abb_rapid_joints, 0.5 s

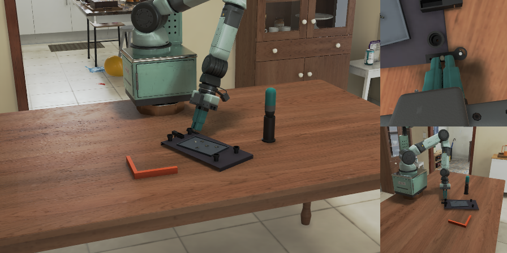R joints -54 60 -26 131 38 -4 66, 326 45 30, 19 -38 -91, -90 -44 -1, 6. Camera 1975 -529 685, -89 30 -35, 32 95 -1
MoveAbsJ [-53.9,60.0,-26.2,131.0,37.9,-3.5,65.6], vmax, fine, tool0;
g_MoveTo 6.2;

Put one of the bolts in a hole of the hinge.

MoveAbsJ [-53.7,60.3,-25.9,130.8,37.9,-3.8,65.6], vmax, fine, tool0;
g_MoveTo 0.4;
